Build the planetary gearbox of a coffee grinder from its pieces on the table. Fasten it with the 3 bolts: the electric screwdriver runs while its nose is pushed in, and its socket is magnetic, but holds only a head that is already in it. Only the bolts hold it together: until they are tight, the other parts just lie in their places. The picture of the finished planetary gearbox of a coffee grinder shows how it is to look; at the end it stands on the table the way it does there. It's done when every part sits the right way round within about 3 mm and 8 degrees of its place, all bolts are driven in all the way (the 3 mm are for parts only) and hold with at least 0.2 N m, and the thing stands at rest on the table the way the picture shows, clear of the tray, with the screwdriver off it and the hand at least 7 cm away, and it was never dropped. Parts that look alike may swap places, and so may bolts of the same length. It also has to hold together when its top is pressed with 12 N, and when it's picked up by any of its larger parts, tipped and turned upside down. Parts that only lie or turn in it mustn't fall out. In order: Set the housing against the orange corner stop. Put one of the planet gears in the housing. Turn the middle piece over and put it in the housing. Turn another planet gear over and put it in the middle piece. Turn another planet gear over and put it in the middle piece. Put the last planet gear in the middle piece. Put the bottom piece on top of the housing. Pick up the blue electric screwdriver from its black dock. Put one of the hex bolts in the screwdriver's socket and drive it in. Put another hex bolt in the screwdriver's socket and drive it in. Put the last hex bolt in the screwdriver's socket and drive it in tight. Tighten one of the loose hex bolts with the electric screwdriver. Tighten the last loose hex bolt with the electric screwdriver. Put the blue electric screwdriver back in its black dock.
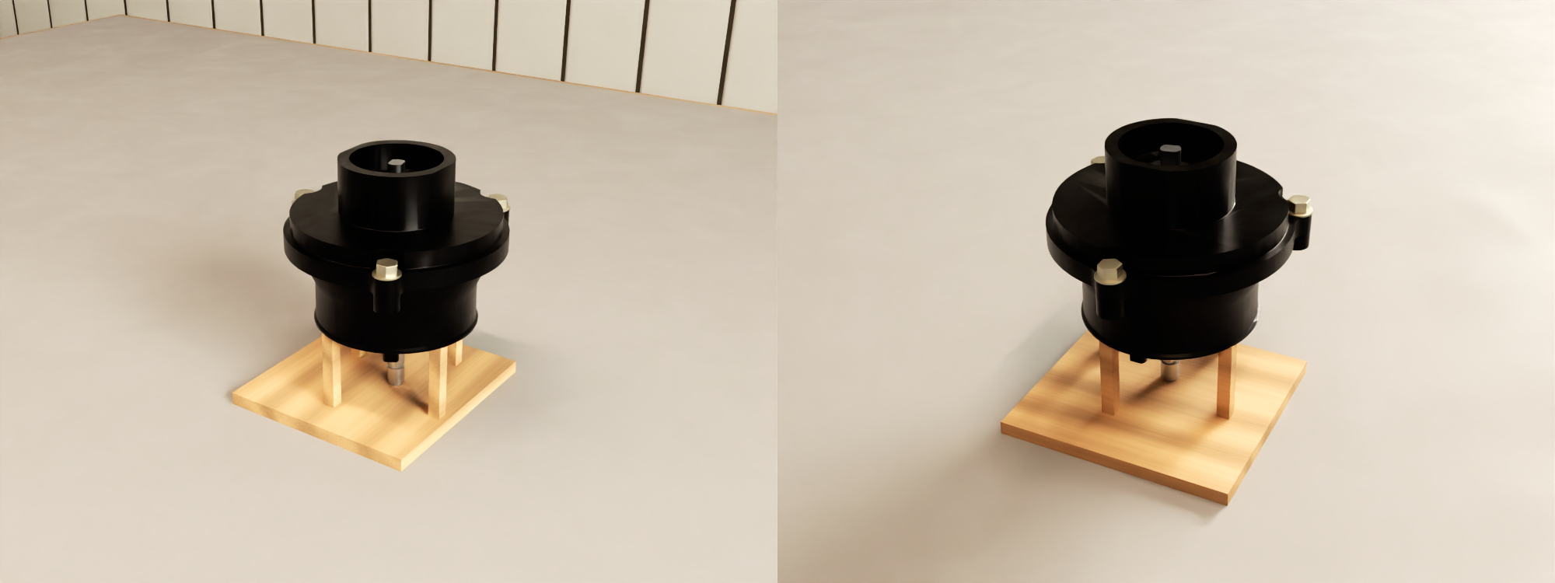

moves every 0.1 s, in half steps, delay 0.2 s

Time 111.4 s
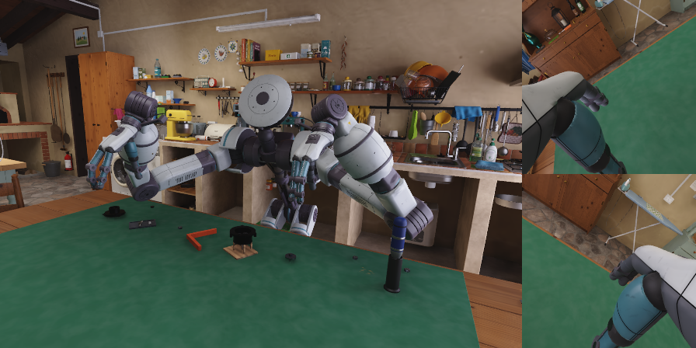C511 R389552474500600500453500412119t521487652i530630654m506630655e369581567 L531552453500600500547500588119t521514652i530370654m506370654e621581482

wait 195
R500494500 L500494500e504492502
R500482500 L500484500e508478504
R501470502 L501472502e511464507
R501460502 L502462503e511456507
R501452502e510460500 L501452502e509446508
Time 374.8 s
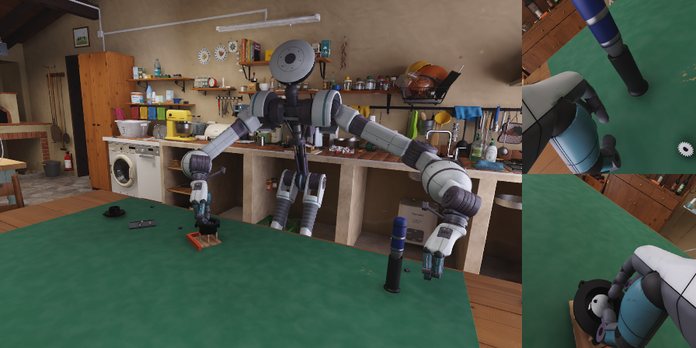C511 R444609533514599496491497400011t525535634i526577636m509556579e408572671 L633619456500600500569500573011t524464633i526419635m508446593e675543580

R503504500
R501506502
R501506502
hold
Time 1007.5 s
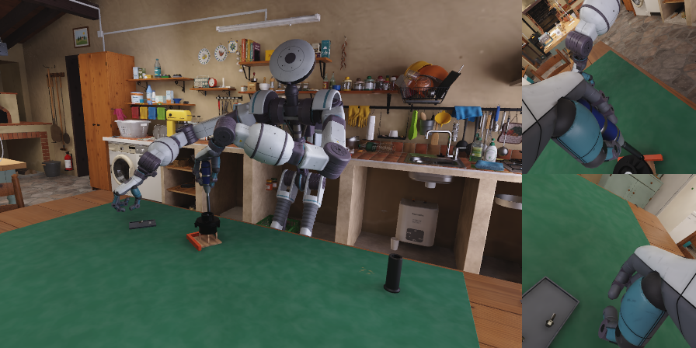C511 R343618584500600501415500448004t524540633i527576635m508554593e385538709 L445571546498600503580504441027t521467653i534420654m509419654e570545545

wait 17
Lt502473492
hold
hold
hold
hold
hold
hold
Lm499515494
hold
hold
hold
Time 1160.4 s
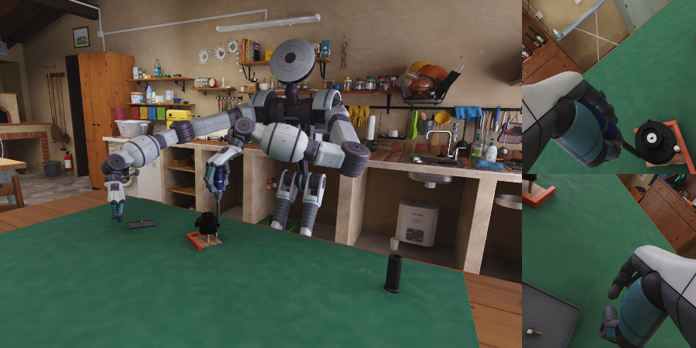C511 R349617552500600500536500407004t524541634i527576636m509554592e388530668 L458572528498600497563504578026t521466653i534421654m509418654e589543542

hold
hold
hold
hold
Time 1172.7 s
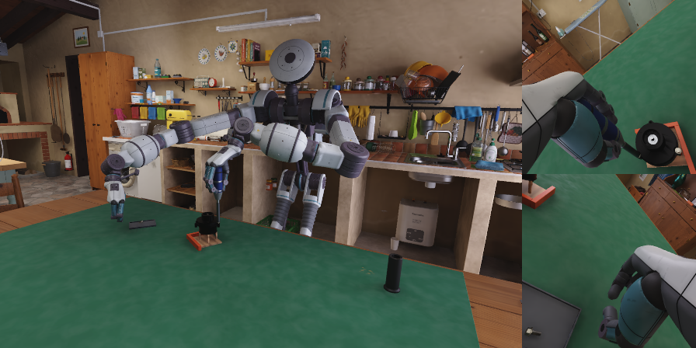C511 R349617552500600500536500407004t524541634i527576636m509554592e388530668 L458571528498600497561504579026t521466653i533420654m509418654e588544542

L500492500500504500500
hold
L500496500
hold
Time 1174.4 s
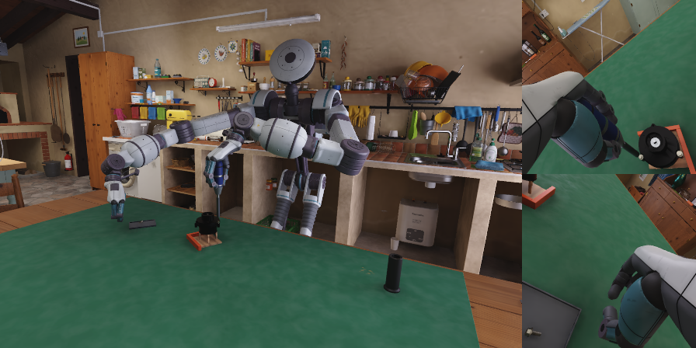C511 R349617552500600500536500407004t524541634i527576636m509554592e388530668 L458566528498600497560504580026t521466653i533420654m509419654e587541541

L501488502
hold
L500498500
hold
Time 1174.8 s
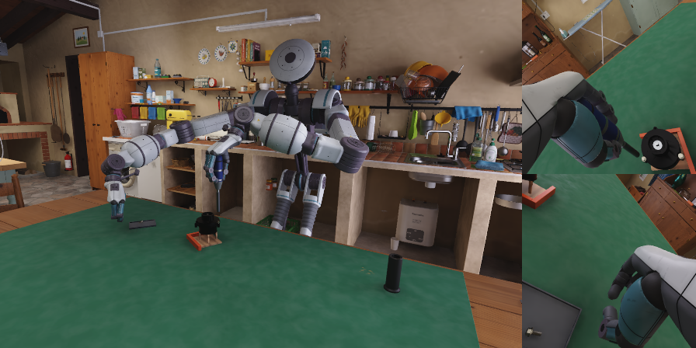C511 R349617552500600500536500407004t524541634i527576636m509554592e388530668 L458561528498600497560504580026t522466653i533420655m509419654e587539541

Lt501473491
hold
hold
hold
hold
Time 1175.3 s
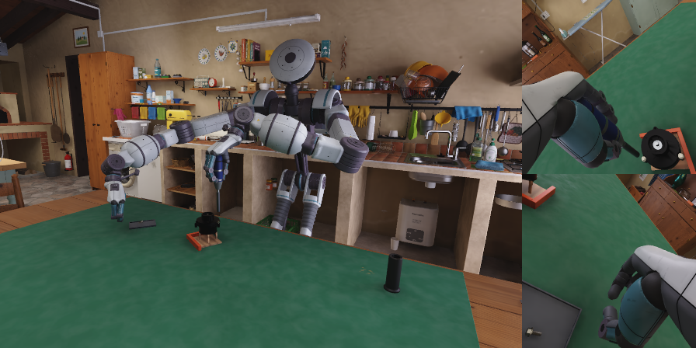C511 R349617552500600500536500407004t524541634i527576636m509554592e388530668 L458561528498600497560504580026t522466653i533420655m509419654e586539541

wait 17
Lt501473492
hold
hold
hold
hold
Li499511496
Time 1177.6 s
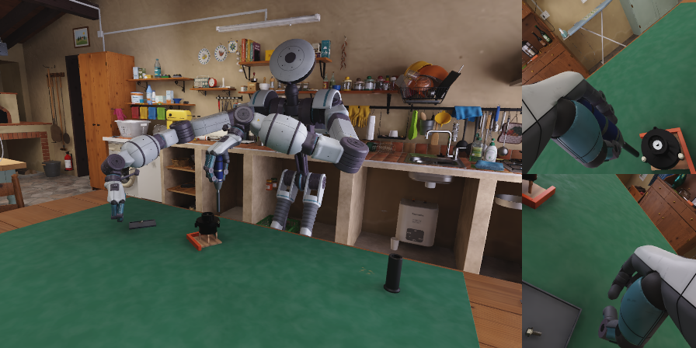C511 R349617552500600500536500407004t524541634i527576636m509554592e388530668 L458561528498600497560504580027t521466653i533420655m509419654e586539541

hold
hold
hold
hold
hold
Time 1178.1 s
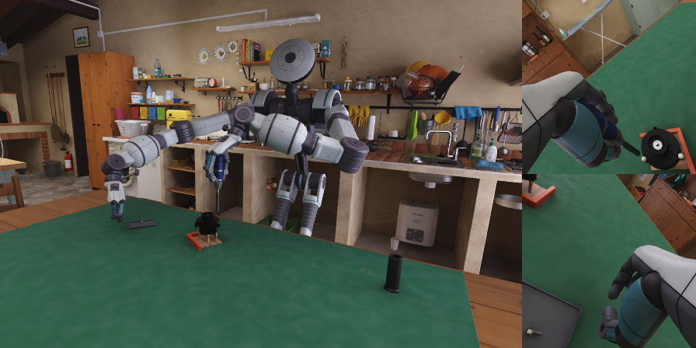C511 R349617552500600500536500407004t524541634i527576636m509554592e388530668 L458561528498600497560504580026t521467653i534421654m509419654e586539541

hold
hold
hold
hold
hold
hold
hold
hold
Lt502472491
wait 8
Lt503472491
hold
hold
hold
hold
hold
hold
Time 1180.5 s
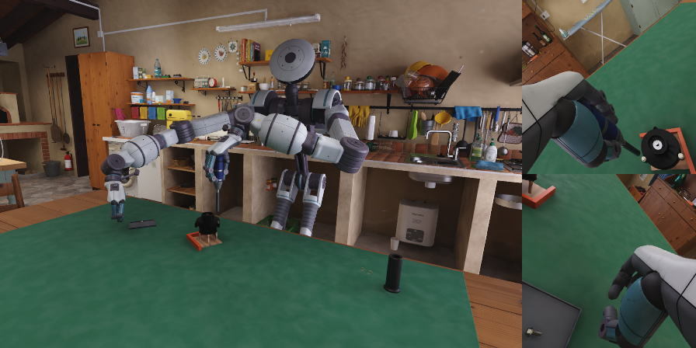C511 R349617552500600500536500407004t524541634i527576636m509554592e388530668 L458561528498600497560504580026t522466653i534421654m509419654e586539541

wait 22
Li497511497
hold
hold
hold
hold
hold
hold
hold
hold
hold
hold
hold
hold
hold
hold
hold
hold
hold
hold
Lt502473491
hold
hold
hold
hold
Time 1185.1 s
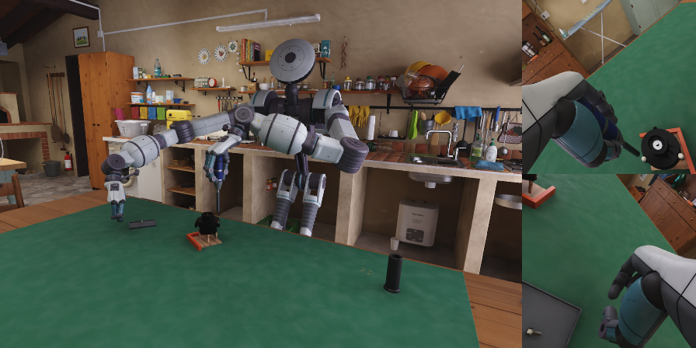C511 R349617552500600500536500407004t524541634i527576636m509554592e388530668 L458561528498600497560504580026t522466653i534420654m509419654e586539541

hold
hold
hold
hold
hold
Lt501473491
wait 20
Lm499516493
hold
hold
hold
hold
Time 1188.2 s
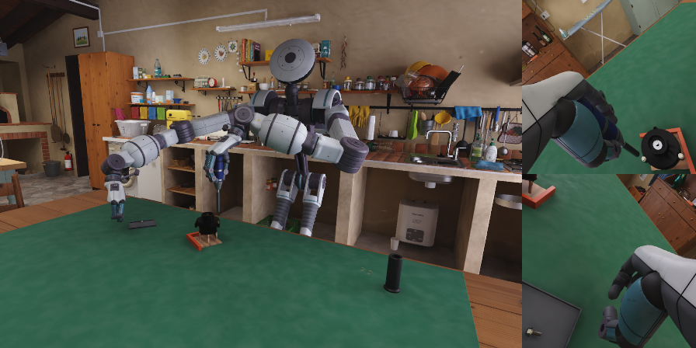C511 R349617552500600500536500407004t524541634i527576636m509554592e388530668 L458561528498600497560504580026t522466653i533420654m509419654e586539541

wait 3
R504500505t500499500i500501500
R508502514500498500500
R515504529500494500500
R523508546500490500500
R529512561500488500500
R533514568500486500500 Lt500473492
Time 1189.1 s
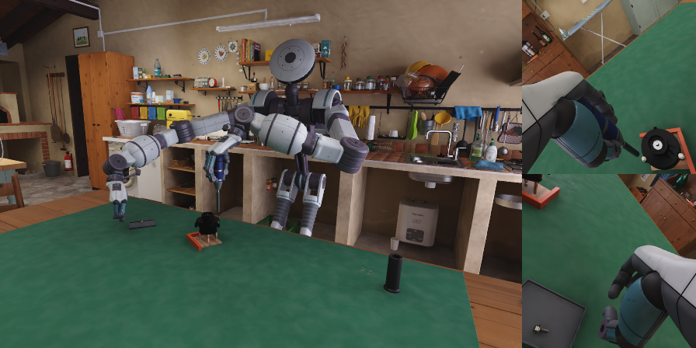C511 R350618555500600500538500407005t524540634i527577636m509554592e387530672 L458561528498600497560504580026t522466653i533420654m509419654e586539541

R533516565499486498500e485494565
R530520555500490497500
R521524540500492497500 Li499511497
R512524521 Lt502472491i499510497
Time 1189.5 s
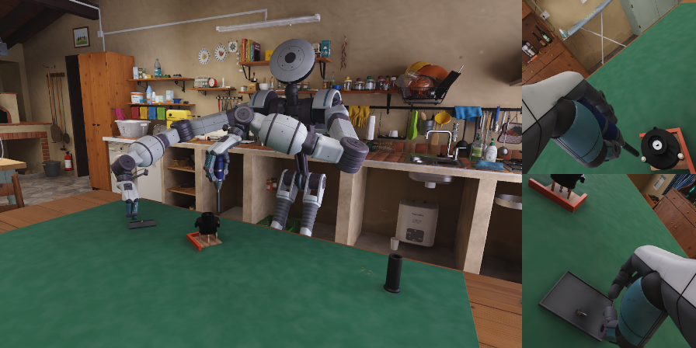C511 R356620566499600500545501411005t524540634i527577636m509554592e383530686 L458561528498600497560504580026t521466653i533420654m509419654e586539541

R505524509
R500516503
hold
R501502502
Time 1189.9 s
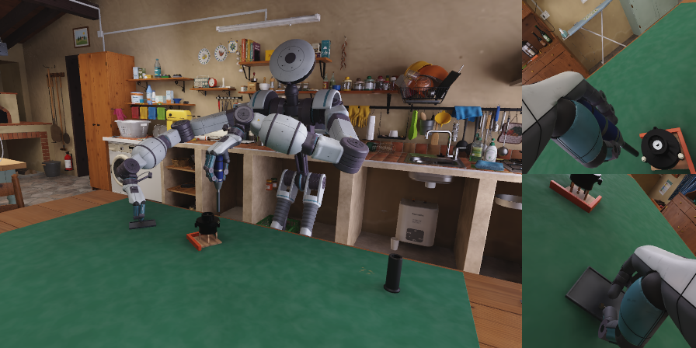C511 R360626573500600500549500413005t524540634i527577636m509554592e383531691 L458561528498600497560504580026t520467653i534421654m509419654e586539540

hold
hold
Lt503472491
hold
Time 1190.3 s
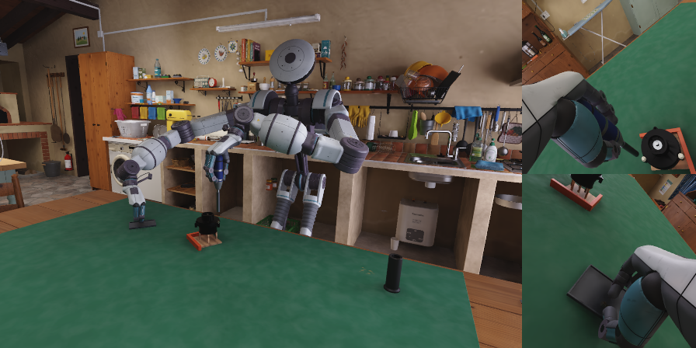C511 R360627574500600500549500413005t524540634i527577636m509554592e383532691 L458561528498600497560504580026t520467653i534421654m509419654e586539540

R500500500
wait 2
Li498510497
hold
R500502500
hold
R500504500
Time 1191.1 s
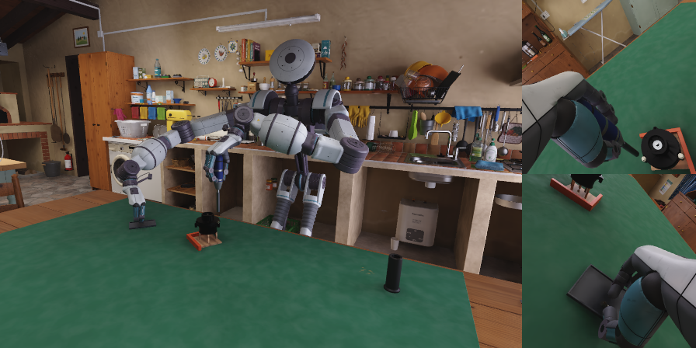C511 R360627574500600500549500413005t524540634i527577636m509554592e383532690 L458561528498600497560504580026t521467653i534421654m509419654e586539540

hold
R500504500
R500502500
R500504500 Lm499515494
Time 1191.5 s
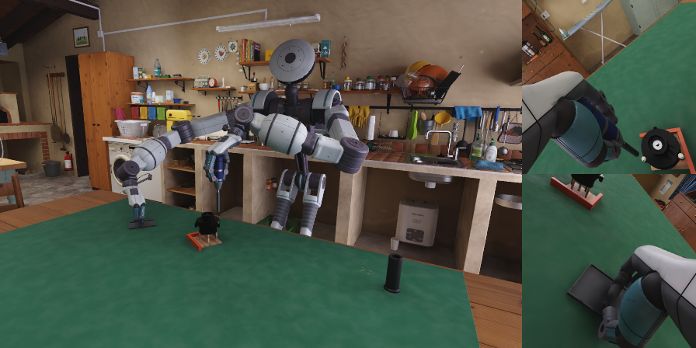C511 R360628574500600500549500413005t524540634i527577636m509554592e383532690 L458561528498600497560504580026t521467653i534421654m509419654e586539540

R500502500
R501502502 Lt503472491
R500500500
hold
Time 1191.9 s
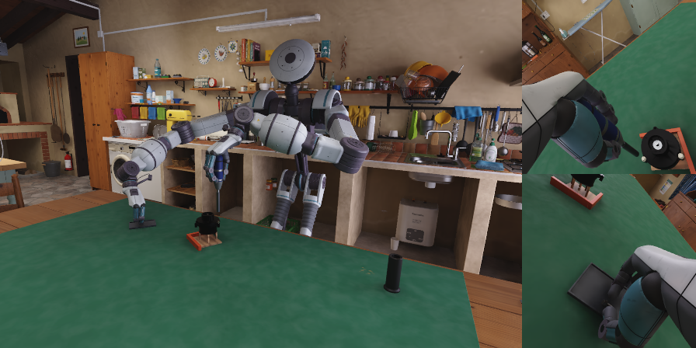C511 R360628574500600500549500413005t524540633i527577636m509554592e384533690 L458561528498600497560504580026t521467653i534421654m508419654e586539540

hold
hold
hold
Rt500499500
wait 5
R502500499
R505500496
R506500495t501500500
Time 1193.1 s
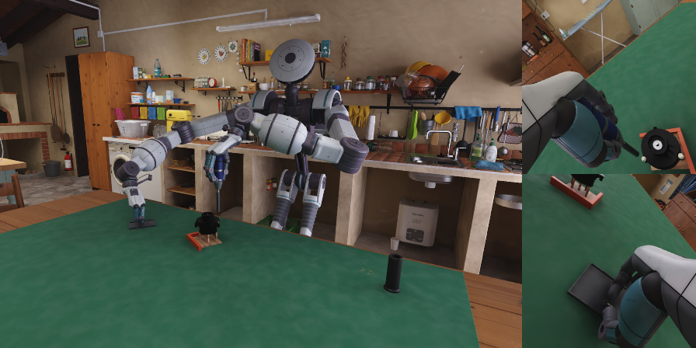C511 R360628574500600500549500413006t524539633i527577636m509554592e384533690 L458561528498600497560504580026t521466653i534421654m508419654e586539540

R505500494
R504500495t500501500
R504500495
R505502496
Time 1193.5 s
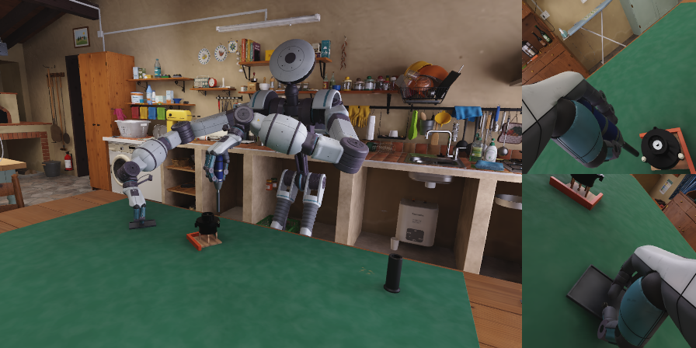C511 R361629573500600500549500413006t525539633i527577636m509554592e384533689 L458561528498600497560504580026t521466653i534421654m508419654e586539540

R504502495
R504500495
R504500495
R505500496
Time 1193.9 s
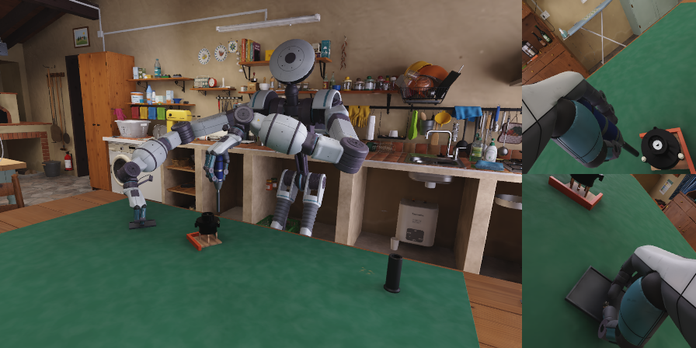C511 R362629571500600500549500413005t524540633i527577636m509554592e384533688 L458561528498600497560504580026t521466653i534421654m508419654e586539540

R505502496 Li498511497
hold
hold
hold
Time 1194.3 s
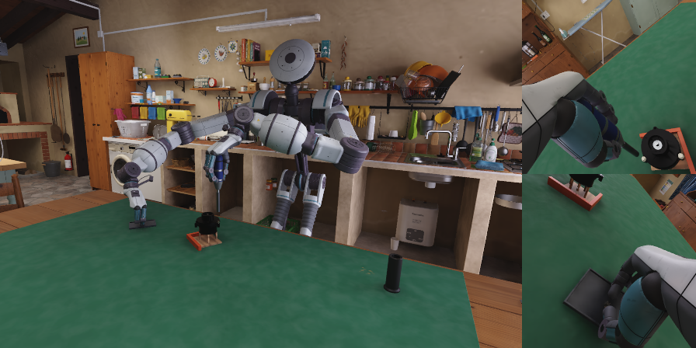C511 R363629570500600500549500413005t524540633i527577635m509554592e384533688 L458561528498600497560504580026t521466653i534421654m508419654e586539540

hold
Re529588518
hold
hold
hold
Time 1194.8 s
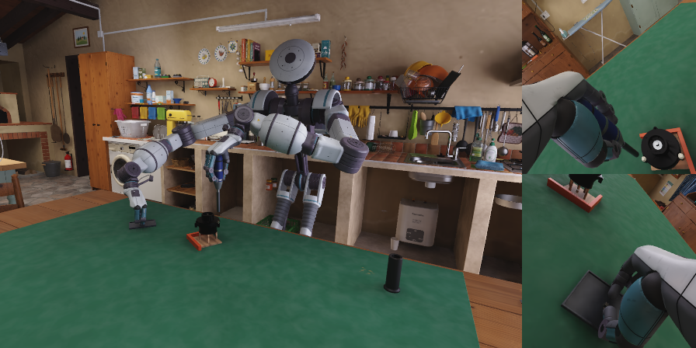C511 R364629569500600500550499413005t524540633i527577635m509554592e385537688 L458561528498600497560504580026t521466653i534421654m508419654e586539540

Lt502472491
R502500499
R500492500
R500482500
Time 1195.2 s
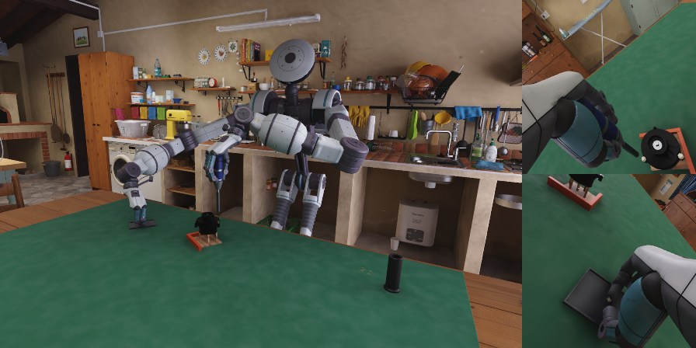C511 R363629570500600500549500413005t524540633i527577635m509554592e388544690 L458561528498600497560504580026t521466653i534421654m508419654e586539540

R500470500
R501466502
R501478502
R500492500
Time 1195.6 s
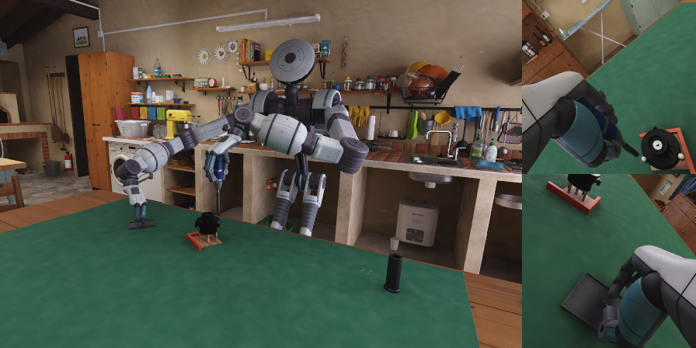C511 R363626570500600500549500413005t524540633i527577635m509554592e387543691 L458561528498600497560504580026t521466653i534421654m508419654e586539540

Lm500515494
hold
hold
hold
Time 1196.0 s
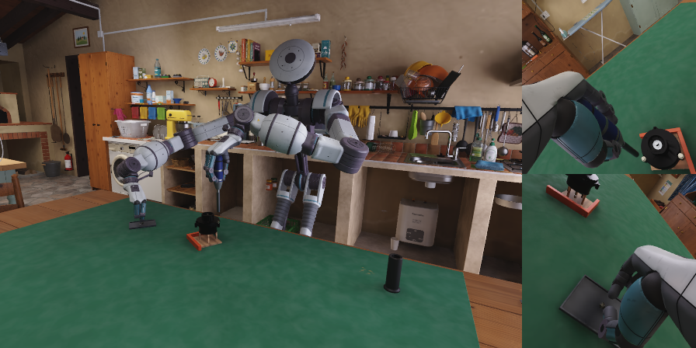C511 R363623570500600500549500413005t524540633i527577635m509554592e387542692 L458561528498600497560504580026t521466653i534421654m508419654e586539540

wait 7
Ri500499500
R497498492
R491496482
R481490462
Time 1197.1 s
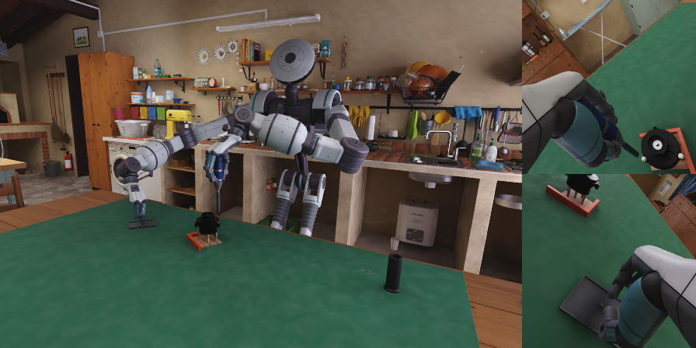C511 R363623570500600500549500413005t524540633i527576636m509554592e387542691 L458561528498600497560504580026t521466653i534421654m509419654e586539540

R469486441
R465482429501498502500e518492402
R466482430
R471484444
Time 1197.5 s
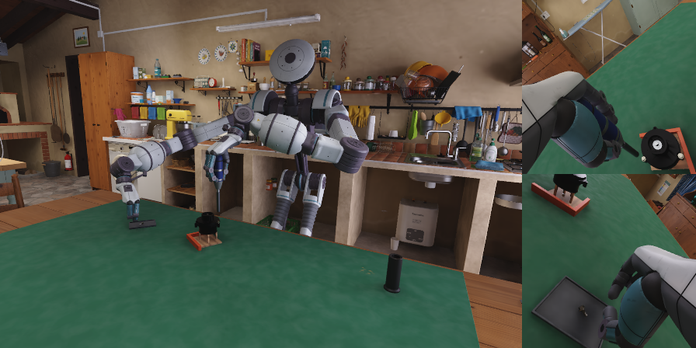C511 R358621560501600500550499413004t524540633i527576635m509554592e389543681 L458561528498600497560504580026t521466653i534421654m509419654e586539540

R479490460
R487494477
hold
hold
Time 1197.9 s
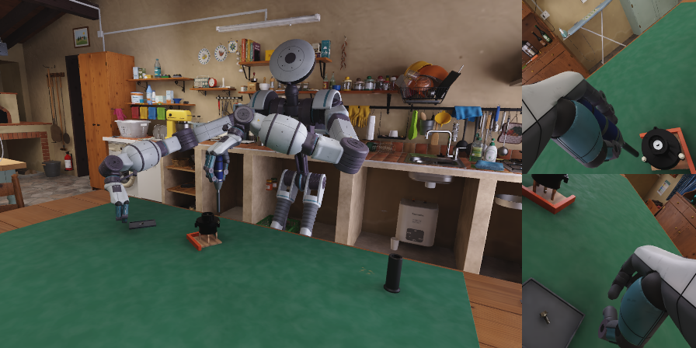C511 R352618550500600500550500413004t524540633i527576635m509554592e393541663 L458561528498600497560504580026t521466653i534421654m509419654e586539540

hold
hold
hold
hold
hold
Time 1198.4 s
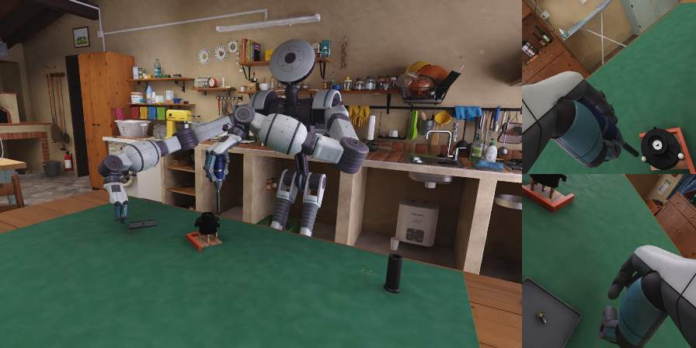C511 R352618549500600500550501413004t524540633i527576635m509554592e394540661 L458561528498600497560504580026t521466653i534421654m509419654e586539540

hold
hold
Li497512496
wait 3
Lm500514494
hold
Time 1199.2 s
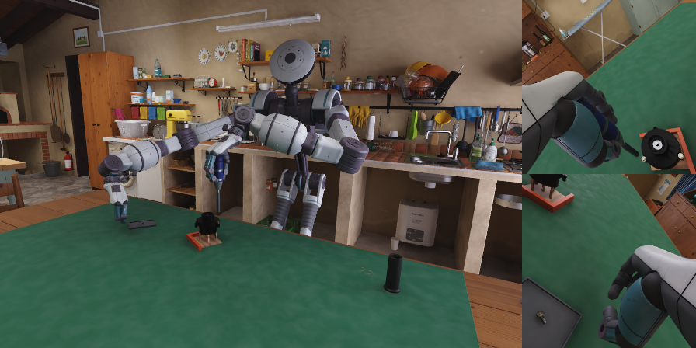C511 R352618549500600500550501413004t524540633i527576635m509554592e394540661 L458561528498600497560504580026t521466653i533420654m509419654e586539540

Lt501472491
hold
hold
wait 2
Lt502472491
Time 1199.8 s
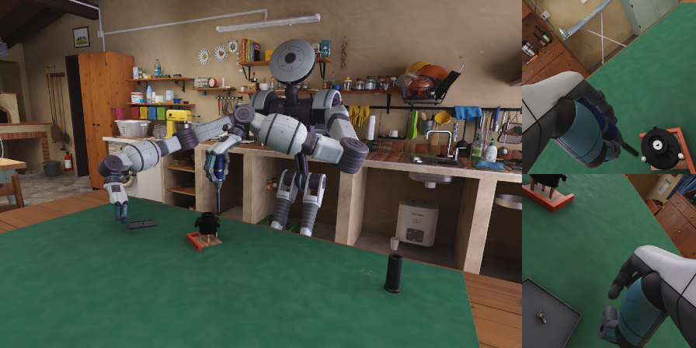C511 R352618549500600500550501413004t524540633i527576635m509554592e394540661 L458561528498600497560504580026t520466653i533421654m509419654e586539540

hold
hold
hold
hold
hold
Lt503472491
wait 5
